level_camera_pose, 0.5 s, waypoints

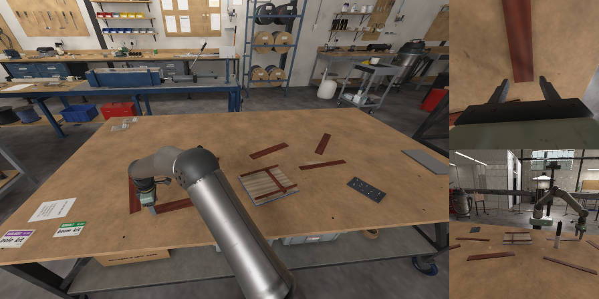R -317 660 462, 0 100 1, 27 1 -96, 65. Base. Camera 1456, 0 60 80, 100 0 0
R421665366500600501527501404065 B500500500

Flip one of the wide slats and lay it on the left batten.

R443658372500600501527501404065
